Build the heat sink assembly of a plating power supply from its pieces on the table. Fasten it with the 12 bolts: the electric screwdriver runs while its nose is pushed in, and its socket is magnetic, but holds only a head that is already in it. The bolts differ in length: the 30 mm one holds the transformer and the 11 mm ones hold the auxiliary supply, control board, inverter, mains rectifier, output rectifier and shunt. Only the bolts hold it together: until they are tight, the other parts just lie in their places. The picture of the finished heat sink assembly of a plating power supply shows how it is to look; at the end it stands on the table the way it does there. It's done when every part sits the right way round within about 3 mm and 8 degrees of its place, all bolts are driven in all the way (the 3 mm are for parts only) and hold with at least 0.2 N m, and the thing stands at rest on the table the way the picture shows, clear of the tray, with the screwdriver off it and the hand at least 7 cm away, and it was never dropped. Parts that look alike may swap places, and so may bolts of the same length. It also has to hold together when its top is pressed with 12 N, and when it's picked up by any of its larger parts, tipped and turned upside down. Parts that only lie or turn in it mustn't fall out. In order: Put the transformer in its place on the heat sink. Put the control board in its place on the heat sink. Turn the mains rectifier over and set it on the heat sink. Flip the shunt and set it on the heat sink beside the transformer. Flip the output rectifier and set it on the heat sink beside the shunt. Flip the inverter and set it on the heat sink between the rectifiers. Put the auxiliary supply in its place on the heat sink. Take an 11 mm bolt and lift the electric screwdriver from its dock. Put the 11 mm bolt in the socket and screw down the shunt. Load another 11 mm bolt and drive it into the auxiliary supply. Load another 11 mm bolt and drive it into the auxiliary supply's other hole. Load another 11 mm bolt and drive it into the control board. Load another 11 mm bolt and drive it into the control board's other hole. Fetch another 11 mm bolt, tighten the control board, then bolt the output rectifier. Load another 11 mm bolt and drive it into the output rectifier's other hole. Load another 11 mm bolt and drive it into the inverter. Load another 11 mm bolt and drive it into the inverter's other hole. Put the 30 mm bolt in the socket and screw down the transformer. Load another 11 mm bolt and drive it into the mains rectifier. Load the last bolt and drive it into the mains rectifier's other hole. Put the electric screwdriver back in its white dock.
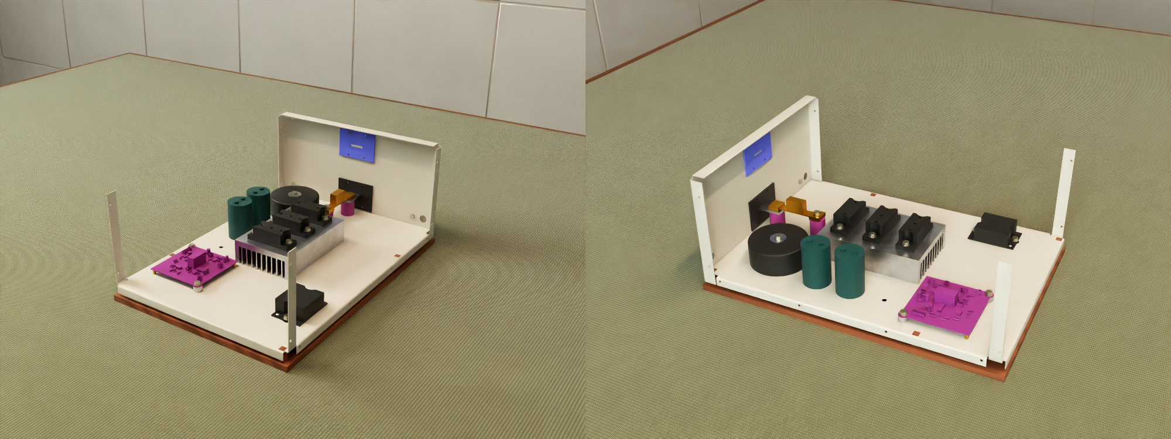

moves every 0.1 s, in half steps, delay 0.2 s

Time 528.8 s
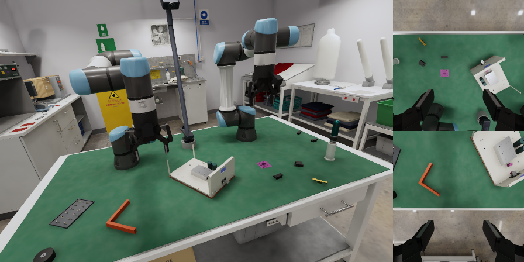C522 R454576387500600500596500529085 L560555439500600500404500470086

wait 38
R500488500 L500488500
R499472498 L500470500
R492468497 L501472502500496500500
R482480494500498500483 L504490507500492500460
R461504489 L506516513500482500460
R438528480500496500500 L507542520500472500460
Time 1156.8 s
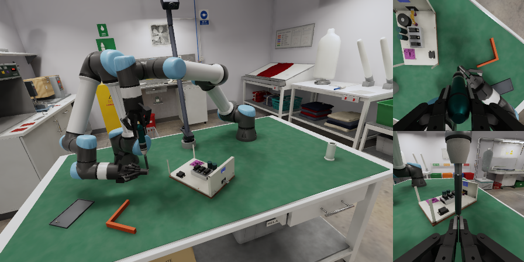C522 R428622433597519512512500401002 L431574433501600498436499423030

hold
L500500500
hold
R500498500
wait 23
L500498500
L500498500500504500500
L500500500500516500500
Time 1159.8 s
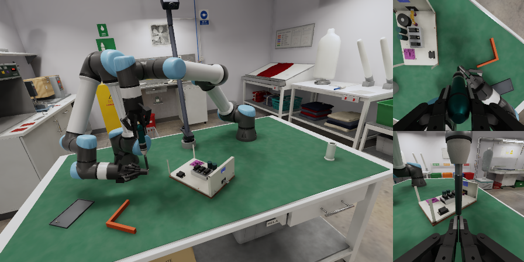C522 R428622433597519512512500401002 L431574433501600498436499423030

L500500500500524500500
L500500503498528501500
L500500503498528501500
L498500501500528500500
L499500498500524500500
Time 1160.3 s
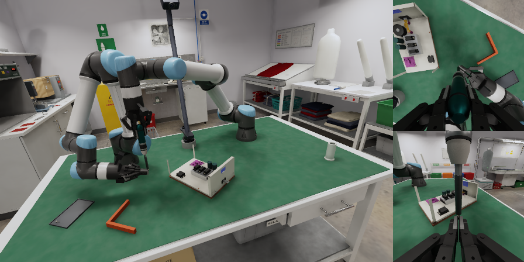C522 R428621433597519512512500401002 L431574434500600498423499437030

L499496498
L500496500500508500500
L500498500500516500500
L501498502500524500500
L500498500500526500500
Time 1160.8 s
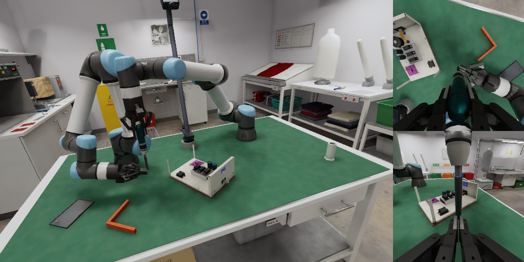C522 R428621433598519512512500401002 L431574433501600498413499451030

L500498500500528500500
L500498500500528500500
L502498499500528500500
L502498499500528500500
L500498500500528500500
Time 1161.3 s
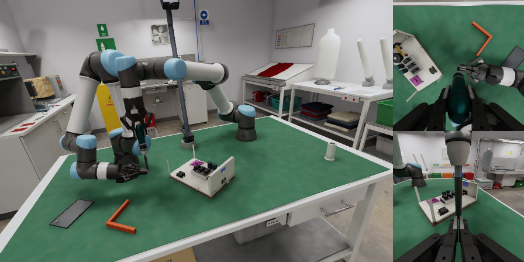C522 R428621433597519512512500401002 L431574433500600497403499474030

L498498501500528500500
L498498501500528500500
L500498500498528501500
L502498499500528503500
L502498499501528502500
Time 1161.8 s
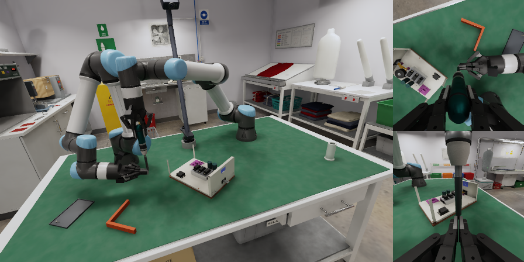C522 R428621433597519512512500401002 L431574433499600498400499501030

L500498500500528500500
L498498501498528501500
L498498501498528501500
L500498500500528500500
L500498500500522500500
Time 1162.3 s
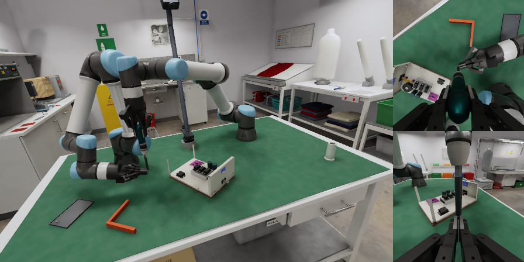C522 R428621433597519512512500401002 L431574433498600498404499528030

L502498499501512502500
L500498500501502502500
L498498501500492500500
L498500501500484500500
L500500500501484502500
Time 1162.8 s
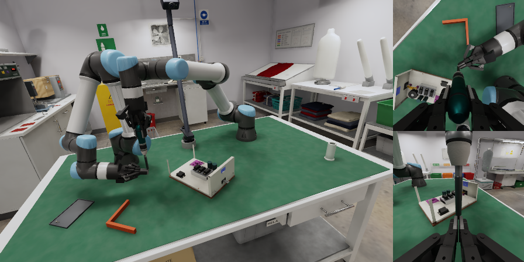C522 R428621433597519512512500401002 L431574433498600498408499539030

L500500500501484502500
L500500500500484500500
L500500500500488500500
L500500500501498502500
L500500500500506500500
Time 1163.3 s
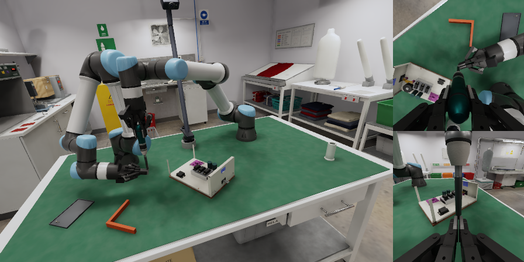C522 R428621433597519512512500401002 L431575433499600498403499525030

hold
hold
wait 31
R500500500500500500514
R500500500500500500511
hold
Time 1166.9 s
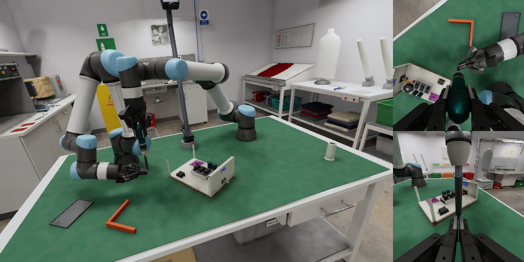C522 R428621433597519512512500401002 L431575433499600498404499527030

hold
hold
hold
hold
hold
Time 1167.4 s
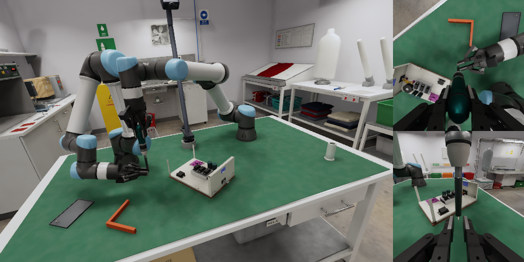C522 R428621433597519512512500401017 L431575433499600498404499527030

R490500498 L500492500
R470498497 L500482500
R452496494496498501500 L501472502
R444498488486496505500 L505468503
R446500483475494508500 L515472508
R450502482468494512500 L526478512
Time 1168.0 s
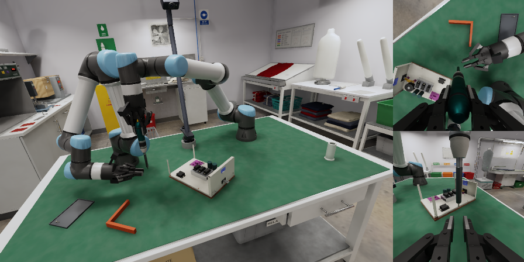C522 R420621432597520512513497401017 L431571434498600498404499527030

R457504481465492512495 L538484520
R460504482464490513500 L552490526
R464504483466488513500 L562498531
R466506485466488513500 L564504531
R467506484466488513500 L564508531
